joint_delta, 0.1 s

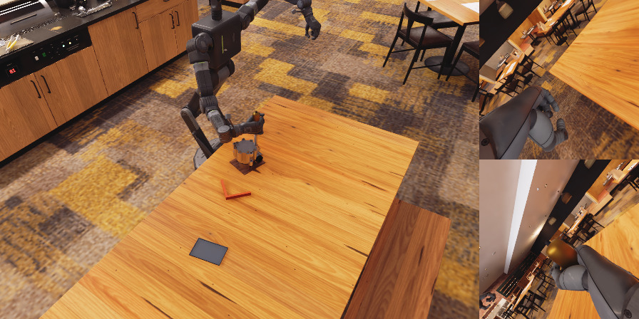R joints 29 22 30 60 99 -89 4, 514 -347 288, 0 100 7, 100 -1 8, 0, tips 35 64 102, 20 38 68, 6 37 68, -9 33 62, -22 32 59. L joints -8 108 13 108 107 -52 1, 427 396 398, 0 0 -100, -94 34 0, 7, tips 18 -31 106, 18 -63 108, 6 -44 74, -10 -40 66, -21 -39 60. Torso joints 373. Base. Camera 1278 -1679 1383, -42 61 -67, 83 55 -2

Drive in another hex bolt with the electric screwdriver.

R500501501509500500509500t499502499i501507490m499508489r498511492l500509488 L501500500500499500501499t500500499i500501500m500500500r500500500l500500500 B500500500
